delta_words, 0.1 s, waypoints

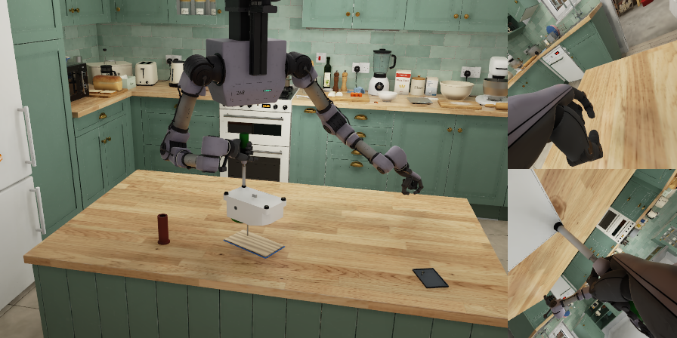R 30 573 1776, 98 15 14, -18 31 93, 0, tips 33 78 94, 27 111 121, 5 37 67, -11 32 64, -25 27 65. L 729 834 2042, 0 100 0, -89 0 -45, 10, tips 16 -29 108, 23 -65 110, 5 -43 74, -11 -40 66, -27 -38 60. Base. Camera 901, 0 33 94, 100 -1 0

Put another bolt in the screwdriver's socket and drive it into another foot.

R down 2 tipaway 0t500500499i500499501m501507492r500510490l499511480 L up 1 tipaway 0 open 1t500500500m500500500r500500500l500500498 B500500500
